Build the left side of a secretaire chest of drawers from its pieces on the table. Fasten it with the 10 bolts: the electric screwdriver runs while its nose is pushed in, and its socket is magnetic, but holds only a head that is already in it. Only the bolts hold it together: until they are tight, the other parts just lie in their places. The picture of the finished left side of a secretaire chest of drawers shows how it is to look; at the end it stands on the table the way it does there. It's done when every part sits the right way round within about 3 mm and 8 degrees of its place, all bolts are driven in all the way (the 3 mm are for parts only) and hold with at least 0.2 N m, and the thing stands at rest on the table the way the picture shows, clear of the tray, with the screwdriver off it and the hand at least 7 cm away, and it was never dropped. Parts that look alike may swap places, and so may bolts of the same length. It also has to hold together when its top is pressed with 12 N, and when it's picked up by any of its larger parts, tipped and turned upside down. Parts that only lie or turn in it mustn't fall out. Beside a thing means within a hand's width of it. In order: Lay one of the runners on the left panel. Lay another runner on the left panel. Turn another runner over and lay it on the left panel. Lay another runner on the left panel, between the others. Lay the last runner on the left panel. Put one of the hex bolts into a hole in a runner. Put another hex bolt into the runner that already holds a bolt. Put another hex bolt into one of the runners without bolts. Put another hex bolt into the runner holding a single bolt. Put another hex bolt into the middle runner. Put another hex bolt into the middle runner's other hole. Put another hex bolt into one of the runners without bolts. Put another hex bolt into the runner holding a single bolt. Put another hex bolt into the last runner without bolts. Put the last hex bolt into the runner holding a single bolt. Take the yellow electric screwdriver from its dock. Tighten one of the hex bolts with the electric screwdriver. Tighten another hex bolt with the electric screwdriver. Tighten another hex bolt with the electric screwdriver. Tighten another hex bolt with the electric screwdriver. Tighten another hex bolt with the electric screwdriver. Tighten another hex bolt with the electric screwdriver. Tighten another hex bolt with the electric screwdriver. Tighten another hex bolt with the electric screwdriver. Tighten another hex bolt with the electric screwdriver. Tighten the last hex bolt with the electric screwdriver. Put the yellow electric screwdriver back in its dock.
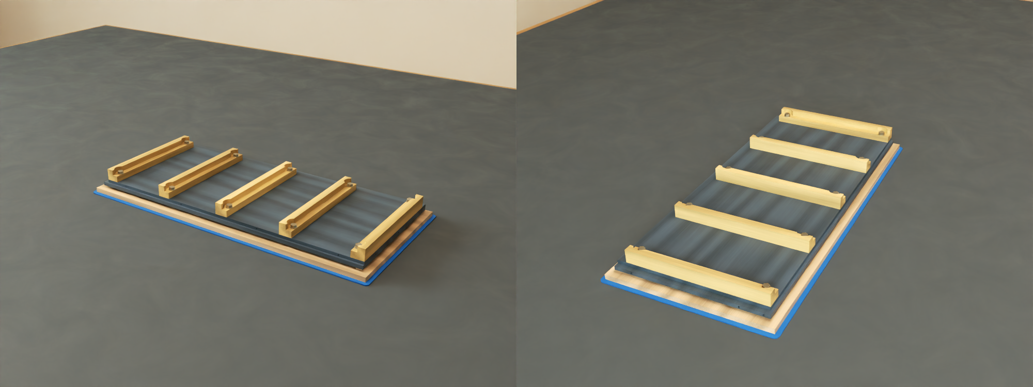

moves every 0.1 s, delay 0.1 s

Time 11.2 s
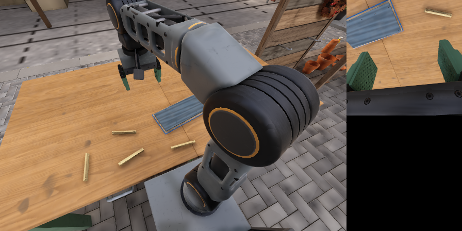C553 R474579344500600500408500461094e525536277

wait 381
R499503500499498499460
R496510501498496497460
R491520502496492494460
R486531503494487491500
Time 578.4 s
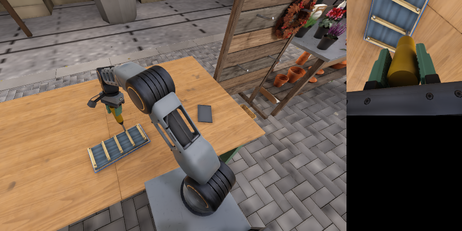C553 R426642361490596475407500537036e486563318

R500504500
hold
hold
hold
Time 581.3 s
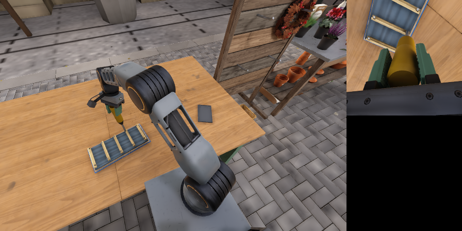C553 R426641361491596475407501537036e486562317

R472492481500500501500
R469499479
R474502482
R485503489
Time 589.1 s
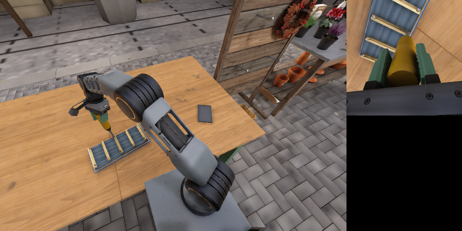C553 R411643351490596475407500536036e478566314

hold
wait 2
R500502500
R501498500
R500493499
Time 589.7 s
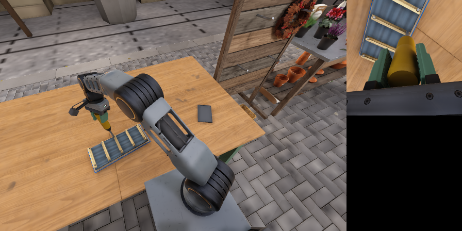C553 R411642351490596475407500536036e478566314

R495487496
R488481492
R477486484
R469495479500501500500
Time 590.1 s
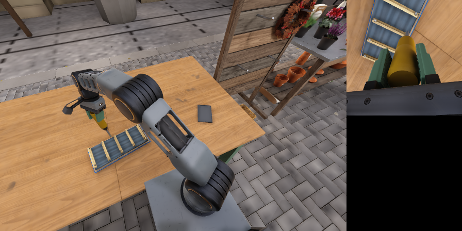C553 R408637349490596475407500536036e478566313

R470501479
R478503484
R488504492
R495503498
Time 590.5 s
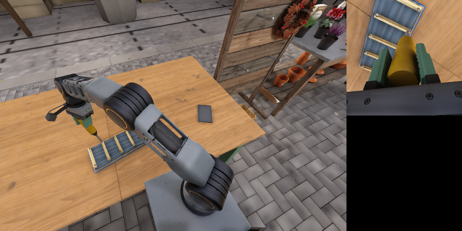C553 R397638341490596475407500536036e472570310

R500502500
hold
hold
hold
hold
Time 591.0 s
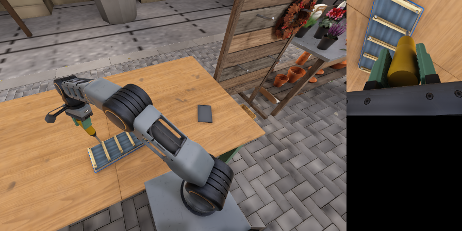C553 R396639341490596475407500537036e471571310

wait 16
R500499500
R500501501
R500502501
R501501501
R501501500
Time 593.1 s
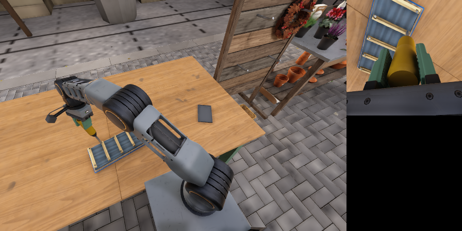C553 R396640341490596475407500537036e471572310

R500502500
R500503500
R500505500
R500505500
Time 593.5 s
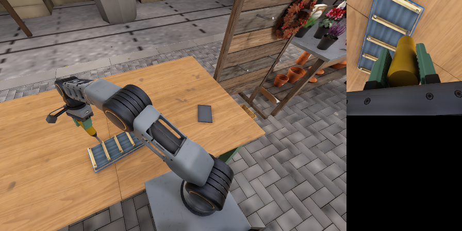C553 R396641341490596475407500537036e471572310

R500505500
R500504500
hold
R500504500
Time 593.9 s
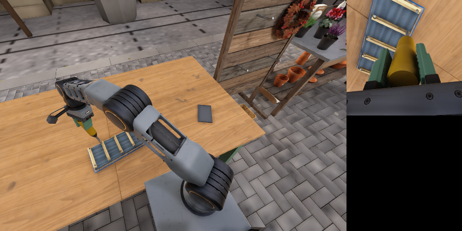C553 R396641341490596475407500537036e470572310

hold
hold
hold
hold
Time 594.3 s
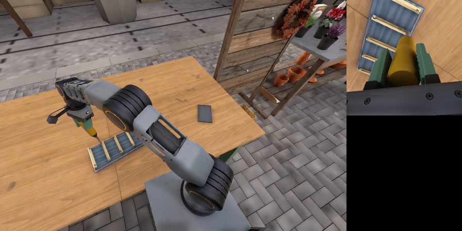C553 R396642341490596475407500537036e470572310

hold
hold
R500504500
hold
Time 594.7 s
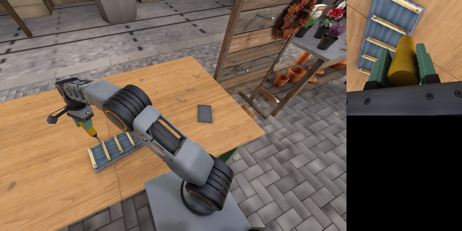C553 R396642341490596475407500537036e470572310

hold
hold
hold
hold
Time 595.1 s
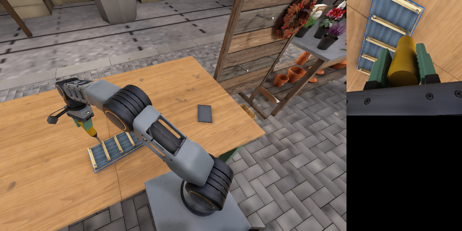C553 R396642341490596475407500537036e470572310

R500504500
hold
hold
R500504500
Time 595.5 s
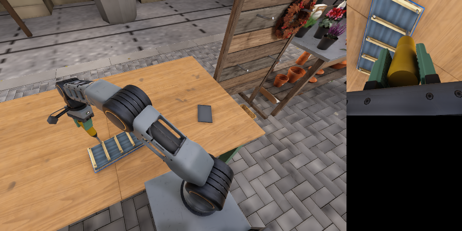C553 R396642341490596475407500537036e470573310

hold
hold
R500504500
hold
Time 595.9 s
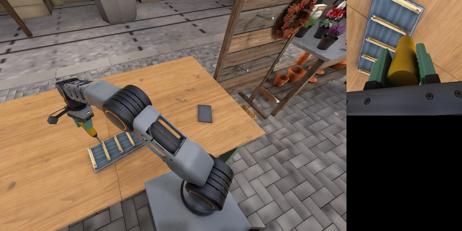C553 R396642341490596475407500537036e470573310

hold
hold
R500504500
hold
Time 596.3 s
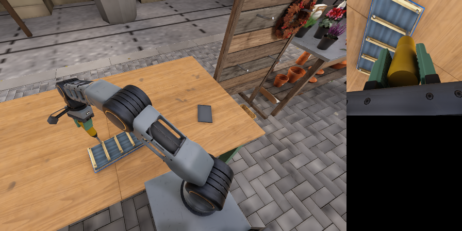C553 R396642341490596475407500537036e470573310

hold
hold
hold
R500504500
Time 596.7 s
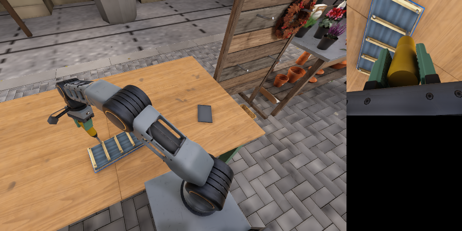C553 R396642341490596475407500537036e470573310

hold
R500504500
hold
hold
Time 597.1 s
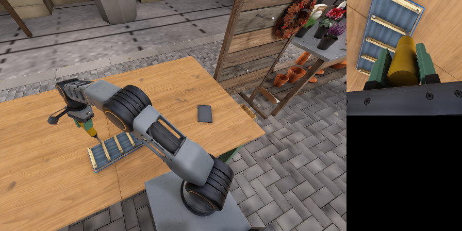C553 R396643341490596475407500537036e470573310

hold
hold
hold
hold
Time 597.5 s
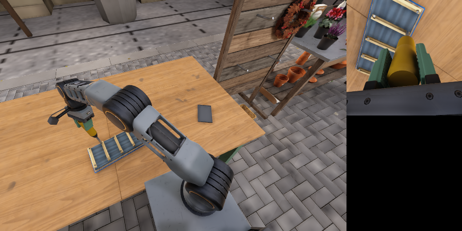C553 R396643341490596475407500536036e470573310

hold
hold
hold
hold
hold
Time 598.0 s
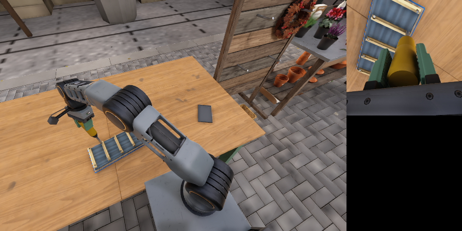C553 R396643341490596475407500536036e470573310

hold
R501499500
R500493500
R497488497
R490483492
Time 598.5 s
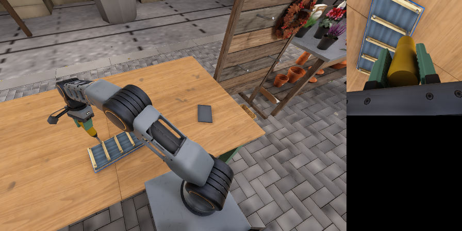C553 R396642341490596475407500537036e471572310

R480486485
R472494481
R473500483
R479503487
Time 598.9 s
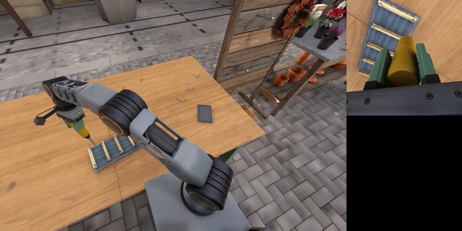C553 R388637335491596475407500536036e467576308

R489504493
R496503498
R500501500
hold
